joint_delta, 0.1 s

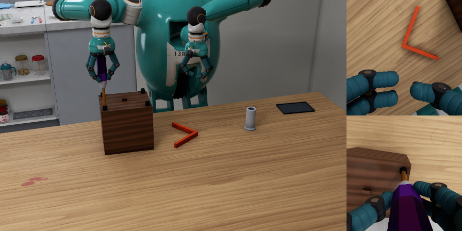R joints 85 84 -63 90 -81 100 -72, 458 -414 1073, -2 -4 -100, 15 -99 4, 21, tips 0 -19 145, 12 18 146, -12 20 146. L joints 113 28 -87 86 -72 80 -51, 421 -59 1014, 0 0 -100, -64 -77 0, 11, tips 0 15 129, 12 -14 130, -12 -14 130. Torso joints 483. Base. Camera 1937 -558 1650, -86 23 -45, 26 96 -1

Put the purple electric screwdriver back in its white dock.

R497500499501500497499485t500526486i500479492m500477491 L501499500499500501499499t500500500i500500500m500500500
